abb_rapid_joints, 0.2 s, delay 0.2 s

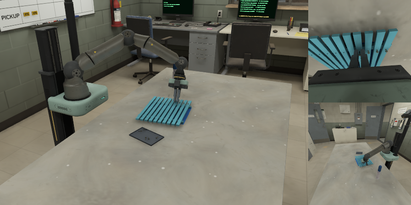R joints -57 62 -47 74 16 66 101, 594 233 40, 5 -45 -89, 99 12 0, 6. Torso joints 431. Base. Camera 1154 -1168 725, -41 81 -42, 90 44 -2
MoveAbsJ [-57.1,62.3,-47.3,73.5,16.3,66.2,101.1], vmax, fine, tool0;
g_MoveTo 6.0;
Set_torso [431.5];
Set_base [0.0,0.0,0.0];

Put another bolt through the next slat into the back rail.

MoveAbsJ [-57.0,62.5,-47.3,73.4,16.4,66.2,101.1], vmax, fine, tool0;
g_MoveTo 0.0;
Set_base [0.0,-0.1,0.0];
